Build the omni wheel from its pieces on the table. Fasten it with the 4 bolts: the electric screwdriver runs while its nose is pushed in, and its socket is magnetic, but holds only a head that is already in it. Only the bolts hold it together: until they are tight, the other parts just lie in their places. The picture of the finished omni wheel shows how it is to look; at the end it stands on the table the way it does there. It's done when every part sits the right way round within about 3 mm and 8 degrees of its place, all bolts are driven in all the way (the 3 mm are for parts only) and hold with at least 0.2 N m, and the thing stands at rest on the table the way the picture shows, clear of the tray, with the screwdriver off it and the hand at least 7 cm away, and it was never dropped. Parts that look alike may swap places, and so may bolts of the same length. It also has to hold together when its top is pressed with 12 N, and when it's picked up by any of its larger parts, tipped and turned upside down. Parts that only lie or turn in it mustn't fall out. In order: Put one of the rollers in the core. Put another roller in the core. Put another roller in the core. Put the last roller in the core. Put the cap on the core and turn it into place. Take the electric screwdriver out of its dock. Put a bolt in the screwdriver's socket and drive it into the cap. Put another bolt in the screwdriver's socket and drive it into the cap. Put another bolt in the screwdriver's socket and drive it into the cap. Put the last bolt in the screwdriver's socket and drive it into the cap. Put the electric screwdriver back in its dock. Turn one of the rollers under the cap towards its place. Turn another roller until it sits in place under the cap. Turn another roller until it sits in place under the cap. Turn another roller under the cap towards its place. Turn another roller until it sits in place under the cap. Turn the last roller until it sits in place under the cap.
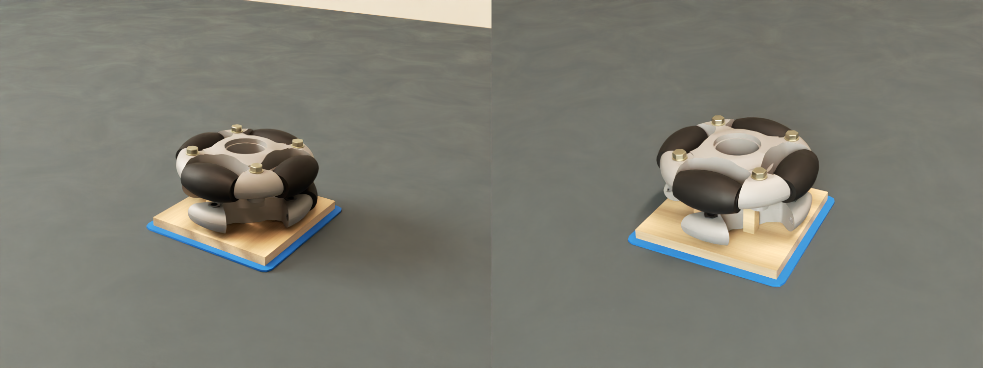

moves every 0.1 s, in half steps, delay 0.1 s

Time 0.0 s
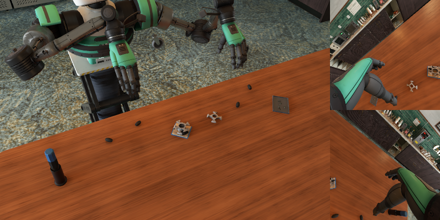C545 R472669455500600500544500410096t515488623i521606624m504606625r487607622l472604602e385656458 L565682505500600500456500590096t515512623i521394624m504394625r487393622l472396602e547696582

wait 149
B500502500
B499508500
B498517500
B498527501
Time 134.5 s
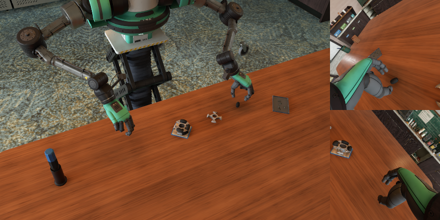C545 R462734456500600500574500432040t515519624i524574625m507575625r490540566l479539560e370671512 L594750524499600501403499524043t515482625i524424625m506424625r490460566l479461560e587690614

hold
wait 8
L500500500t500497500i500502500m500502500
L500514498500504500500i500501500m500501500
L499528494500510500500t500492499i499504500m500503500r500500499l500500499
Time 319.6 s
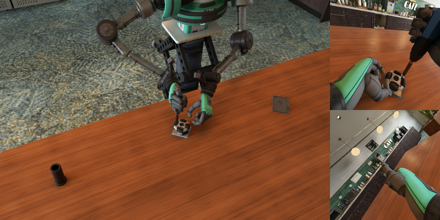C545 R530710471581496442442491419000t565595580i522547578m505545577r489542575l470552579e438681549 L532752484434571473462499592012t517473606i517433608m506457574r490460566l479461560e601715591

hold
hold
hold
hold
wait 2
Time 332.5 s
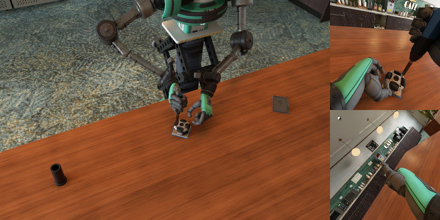C545 R530710470581495442442491419000t565595580i522547578m505545577r489542575l470552579e438681549 L532752484434571473462499592012t517473606i517433608m506457574r490460566l479461560e601715591

hold
hold
hold
hold
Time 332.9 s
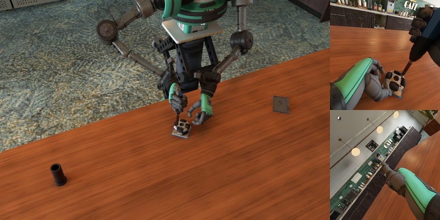C545 R530710470581495442442491419000t565595580i522547578m505545577r489542575l470552579e438681549 L532752484434571473462499592012t517473606i517433608m506457574r490460566l479461560e601715591

hold
hold
hold
hold
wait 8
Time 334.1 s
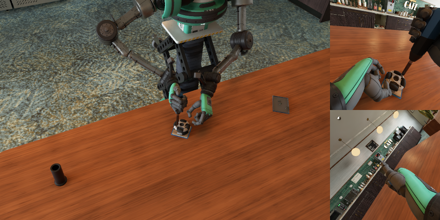C545 R530710470581495442442491419000t565595580i522547578m505545577r489542575l470552579e438681549 L532752484434571473462499592012t517473606i517433608m506457574r490460566l479461560e601715591

hold
hold
hold
hold
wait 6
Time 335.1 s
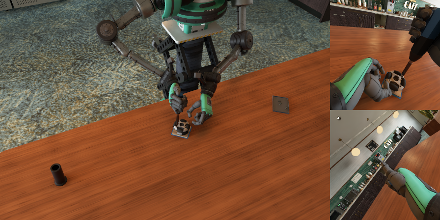C545 R530710470581495442442491419000t565595580i522547578m505545577r489542575l470552579e438681549 L532752484434571473462499592012t517473606i517433608m506457574r490460566l479461560e601715591

hold
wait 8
R498502500
R498496500
R498492500
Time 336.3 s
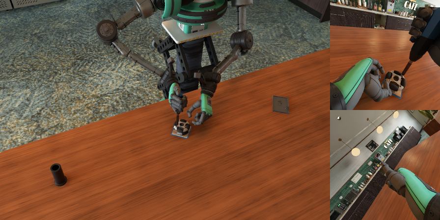C545 R530709470581495442442491419000t565595580i522547578m505545577r489542575l470552579e438681549 L532752484434571473462499592012t517473606i517433608m506457574r490460566l479461560e601715591

R500488500
R500486500
hold
hold
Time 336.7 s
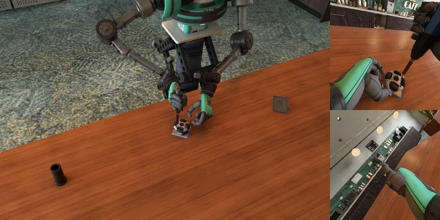C545 R529708470581494442442491419000t565595580i522547578m505545577r489542575l470552579e438680549 L532752484434571474462499592012t517473606i517433608m506457574r490460566l479461560e601715591

hold
hold
hold
hold
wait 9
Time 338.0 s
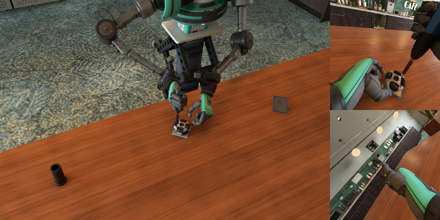C545 R529708470581494442442491419000t565595580i522547578m505545577r489542575l470552579e438680549 L532752484434571474462499592012t517473606i517433608m506457574r490460566l479461560e601715591

hold
hold
hold
hold
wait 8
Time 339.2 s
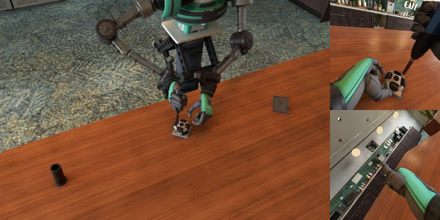C545 R529708470581494442442491419000t565595580i522547578m505545577r489542575l470552579e438680549 L532752484434571474462499592012t517473606i517433608m506457574r490460566l479461560e601715591

hold
hold
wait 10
R500500502
R498504502
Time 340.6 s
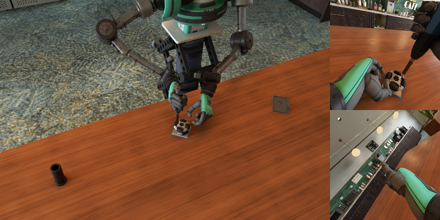C545 R529708470581494442442491419000t565595580i522547578m505545577r489542575l470552579e438680549 L532752484434571474462499592012t517473606i517433608m506457574r490460566l479461560e601715591

R496508501
hold
R498502500
R502504500
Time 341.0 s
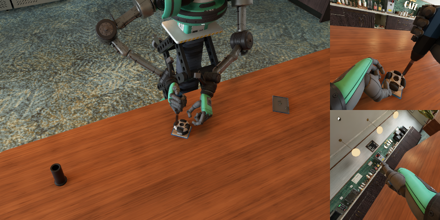C545 R529709470581494442442491419000t565595580i522547578m505545577r489542575l470552579e438680549 L532752484434571474462499592012t517473606i517433608m506457574r490460566l479461560e601715591

R502504500
hold
hold
hold
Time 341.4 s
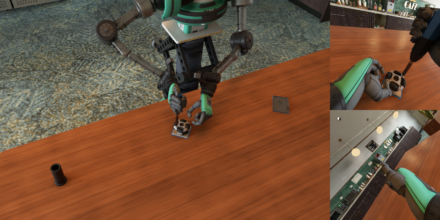C545 R529710470581494442442491419000t565595580i522547578m505545577r489542575l470552579e438681549 L532752484434571474462499592012t517473606i517433608m506457574r490460566l479461560e601715591

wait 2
R500500500
R500502502
R500502502
hold
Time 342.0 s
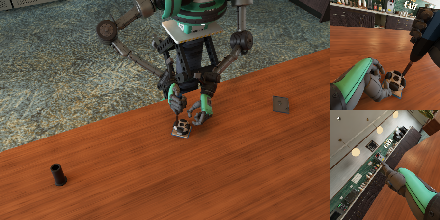C545 R529710470581494442442491419000t565595580i522547578m505545577r489542575l470552579e438681549 L532752484434571474462499592012t517473606i517433608m506457574r490460566l479461560e601715591

hold
hold
hold
hold
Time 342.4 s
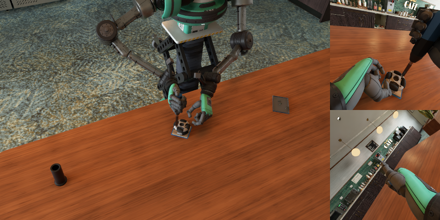C545 R529710470581494442442491419000t565595580i522547578m505545577r489542575l470552579e438681549 L532752484434571474462499592012t517473606i517433608m506457574r490460566l479461560e601715591

hold
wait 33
R500502502
R502504500
R502506500
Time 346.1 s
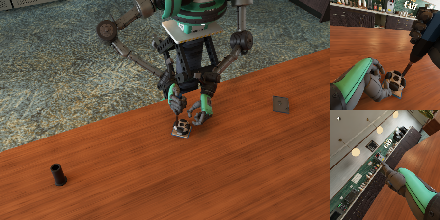C545 R529711470581494442442491419000t565595580i522547578m505545577r489542575l470552579e438682550 L532752484434571474462499592012t517473606i517433608m506457574r490460566l479461560e601715591

R502506500
R502508500
R502510500
hold
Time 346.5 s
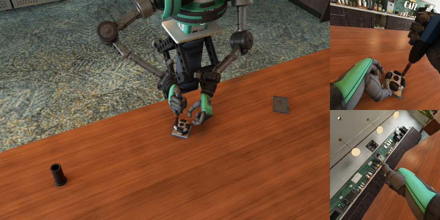C545 R529712470581495442442490419000t565595580i522547578m505545577r489542575l470552579e439683550 L532752484434571473462499592012t517473606i517433608m506457574r490460566l479461560e601715591

R500508500
hold
hold
hold
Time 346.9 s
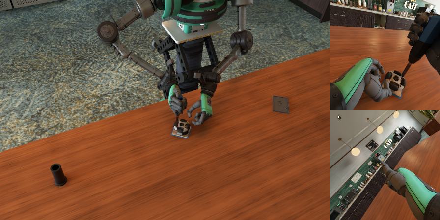C545 R530712470581496442442491419000t565595580i522547578m505545577r489542575l470552579e439683550 L532752484434571473462499592012t517473606i517433608m506457574r490460566l479461560e601715591

R500508500
hold
R498506500
hold
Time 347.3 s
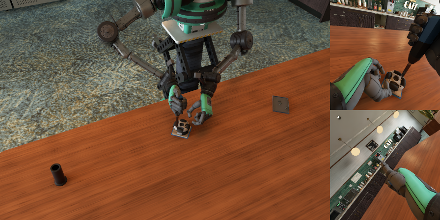C545 R529712470581496442442491419000t565595580i522547578m505545577r489542575l470552579e439683550 L532752484434571473462499592012t517473606i517433608m506457574r490460566l479461560e601715591

R500506500
hold
hold
R500506502
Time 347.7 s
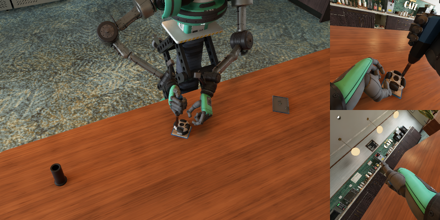C545 R530712470581496442442491419000t565595580i522547578m505545577r489542575l470552579e439683550 L532752484434571473462499592012t517473606i517433608m506457574r490460566l479461560e601715591

hold
hold
R500508502
hold
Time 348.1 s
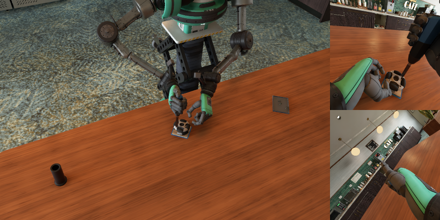C545 R530712470581496442442490419000t565595580i522547578m505545577r489542575l470552579e439683550 L532752484434571473462499592012t517473606i517433608m506457574r490460566l479461560e601715591

hold
R500508500
hold
hold
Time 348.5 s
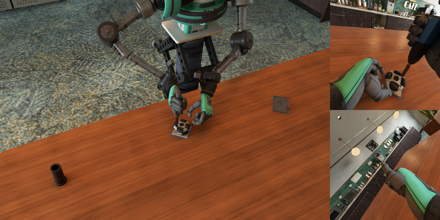C545 R530713470581496442442490419000t565595580i522547578m505545577r489542575l470552579e439683550 L532752484434571473462499592012t517473606i517433608m506457574r490460566l479461560e601715591

R498508500
hold
hold
hold
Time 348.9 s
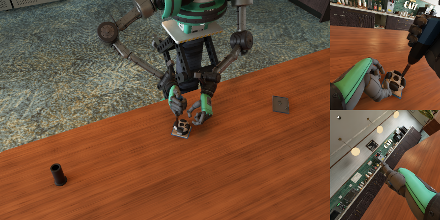C545 R530713470581496442442490419000t565595580i522547578m505545577r489542575l470552579e439683550 L532752484434571473462499592012t517473606i517433608m506457574r490460566l479461560e601715591

hold
hold
hold
hold
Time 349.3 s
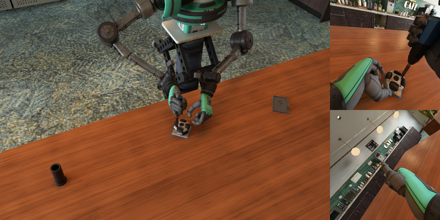C545 R529713470581496442442490419000t565595580i522547578m505545577r489542575l470552579e439683550 L532752484434571473462499592012t517473606i517433608m506457574r490460566l479461560e601715591

hold
R498508500
hold
hold
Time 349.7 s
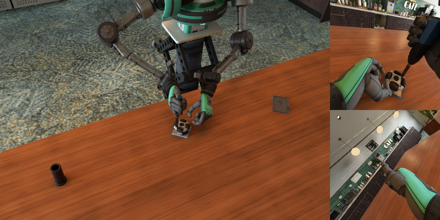C545 R529713470581495442442491419000t565595580i522547578m505545577r489542575l470552579e439683550 L532752484434571473462499592012t517473606i517433608m506457574r490460566l479461560e601715591

R500508500
hold
hold
hold
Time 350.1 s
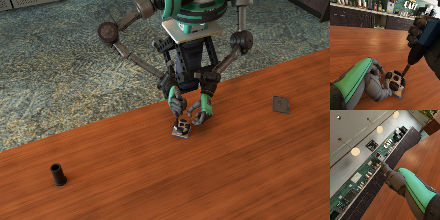C545 R529713470581496442442491419000t565595580i522547578m505545577r489542575l470552579e439684550 L532752484434571473462499592012t517473606i517433608m506457574r490460566l479461560e601715591

hold
Ri500500498m500501497r500500497
hold
hold
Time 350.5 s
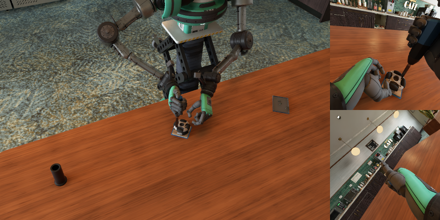C545 R529713470581496442442491419000t565595580i522546578m505545577r489542575l470552579e439684550 L532752484434571473462499592012t517473606i517433608m506457574r490460566l479461560e601715591

Rm500500497
R496504501
R494500499501500496500
R487496492507500489500
R473498481514500480500
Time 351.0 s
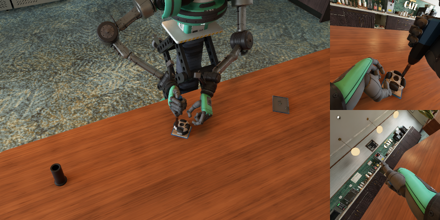C545 R529713470581495442442492419000t565595580i522546578m505544577r489541575l470552579e439682550 L532752484434571473462499592012t517473606i517433608m506457574r490460566l479461560e601715591

R464500474519500473500
R460502469522500471500
R460504471523500473500
R464506474519502475500
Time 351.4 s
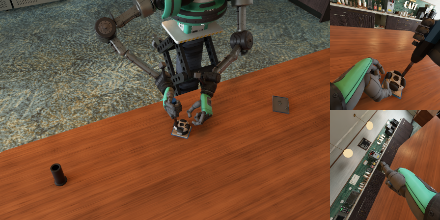C545 R521712464580488441442514420000t565595580i522546578m505544577r489541575l470552579e436676549 L532752484434571473462499592012t517473606i517433608m506457574r490460566l479461560e601715591

R471502480514502482500
R480498486509500489500
R485490490505500491500
R487484492503500494500
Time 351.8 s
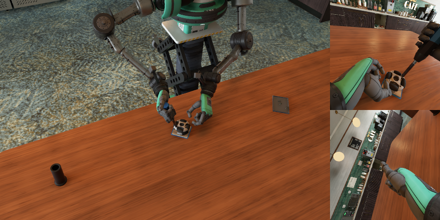C545 R516713460578484439445528422000t565595580i522546578m505544577r489541575l470552579e435672549 L532752484434571474462499592012t517473606i517433608m506457574r490460566l479461560e601715591

R491484493504500497500
hold
hold
hold
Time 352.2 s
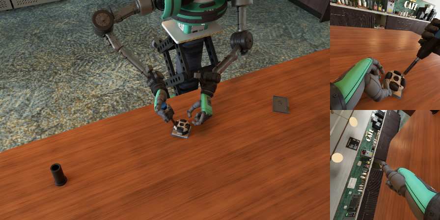C545 R514711459577483439445531422000t565595580i522546578m505544577r489541575l470552579e435670549 L532752484434571474462499592012t517473606i517433608m506457574r490460566l479461560e601715591

hold
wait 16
R500496500 L502498502e508496497
R500482502 L513490506501500496500e525490493
R504466503 L530478510503502490500e547484490
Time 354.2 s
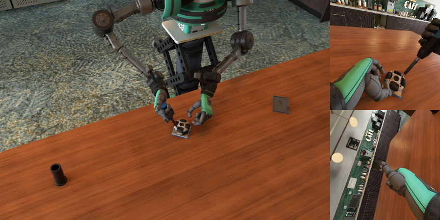C545 R514709459577483439445531422000t565595580i522546578m505544577r489541575l470552579e435669549 L533752484435572474462499592012t517473606i517433608m506457574r490460566l479461560e603714590

R523466505505500493500 L553470517504512481500
R543476506508498485500 L576470524503526475500
R560494508512496480500 L588476525500540470500e606450490
R564510510514496480500e521558493 L594484524500548468500
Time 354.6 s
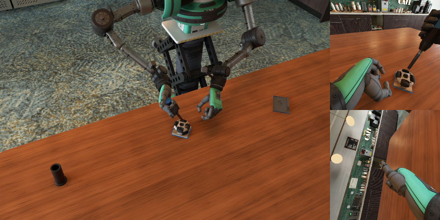C545 R522705460577479439450540423000t565595580i522546578m505544577r489541575l470552579e436672548 L547746489445582484477504597012t517473606i517433608m506457574r490460566l479461560e621707589

R566520510513496478500 L596488522500554468500e590438494
R566522510513496478500 L594488522500556468500
R564522512514496480500 L592486522498556468500
R562524514514498480500 L594488526498554466500
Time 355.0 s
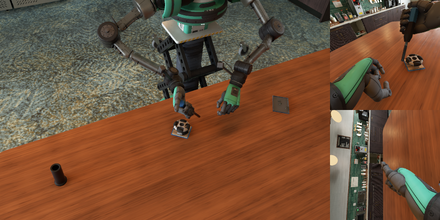C545 R535709462574473439459554426000t565595580i522546578m505544577r489541575l470552579e442686547 L567745495464593501517506598012t517473606i517433608m506457574r490460566l479461560e638695588

R564522512513498478500 L596492528498554468500
R564520510513496478500 L596494528498554472500
R562520510514496480500e542544495 L598500527497552480500t500498500i500503499m500500499r500500499l500500499
R560520512514496480500 L601502529494550489500t501495499i501505498m500500497r500500497l500500498
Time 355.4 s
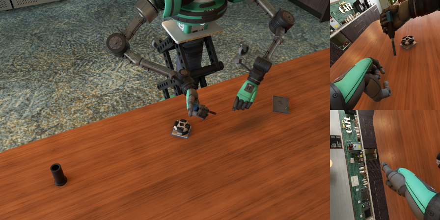C545 R549714464571467438470566431000t565595580i522546578m505544577r489541575l470552579e451698547 L588744501485599508553501585012t517472606i517434608m506457574r490460566l479461560e647687592

R562520514513496478500 L603504529493548495500t501491497i502509496l501500497
R564520514513496478500 L601508531494548497500t501490496i502509496m500500497r500500497
R562520512514496480500 L599510531496548497500i501507498m500500497r500500497l501499497
R560520510512496480500 L599512529496546497500t499505503i498495504m500500503r500500503l500500503
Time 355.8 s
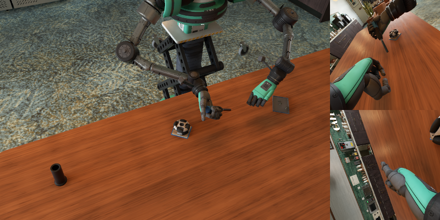C545 R562718467567461436484576437000t565595580i522546578m505544577r489541574l470552579e462708548 L610745507491599507579502561000t518462602i519444604m506457570r490460562l479461556e651687597

R554528513510498485500e547530504 L599510529494546497500t499507504i498493504m500500502r500499503l500500502
R549538518509498489500 L597508530494548497500i499494503m500500504
R539540521 L599506529493548495500t500502501r500500501l500500501
R531538522 L599508529493546495500t500499500i500501500r500500501e495480478
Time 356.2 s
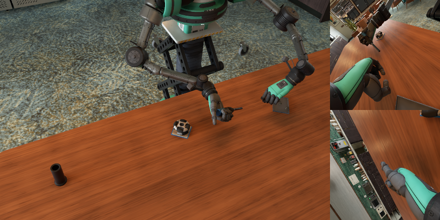C545 R573726470564458435492580440000t565595580i522546578m505544577r489541574l470552579e471714550 L631747514496600504595503531007t517469606i518437608m506457574r490460565l479461559e651686597

R525528523 L597510530495546495500t500498499i500502499
R521518521 L592510528495544495500t501495498i501505498m500500498r500499498l500499498
R514508512 L567516521497532496500t500500501i500501500m500499500r500500501l500500501
L538522511497518496500t500501501i500499501r500500501l500500501
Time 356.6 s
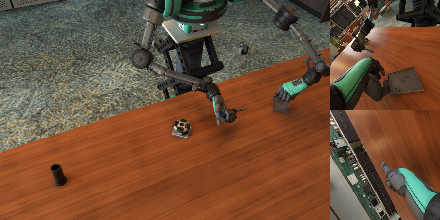C545 R577730474564459435491580441000t565595580i522546578m505544577r489541574l470552579e476717552 L650751519498600500600502501003t518466606i518440607m506457573r490460565l479461559e648682591

L514516502499508496500
R498498500502500500500 L504506499m500500501
hold
hold
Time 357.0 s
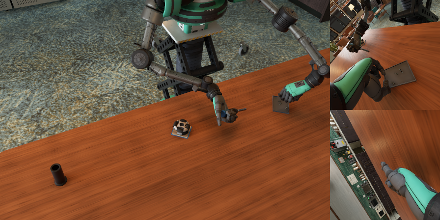C545 R577730474564459435491580441000t565595580i522546578m505544577r489541574l470552579e476717552 L651752520500600500600500499005t517468606i518438608m506456574r490460566l479461560e646682588

hold
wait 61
L500500500500494500500t500499500i500501500
L504500501500476500500t500496498i500503498m500500499r500500498l500500499
L508502501500458500500t501493497i501507497m500500497r500500497l500500497
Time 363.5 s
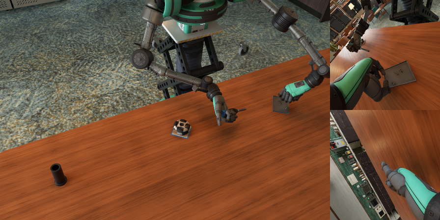C545 R577730474564459435491580441000t565595580i522546578m505544577r489541574l470552579e476717552 L651753519500600500600500506004t517467606i518439608m506456574r490460566l479461560e648683591

L510504503500444500500t501489494i502511494l501500497
L510504503500436502500t501488494i502511494m500500497r500500497e544510575
L510504503498434500500t502486493i503512494m500500497r500500497l501499497
R500498500 L510504503498434500500t501491496i501507497m500500497r500500497
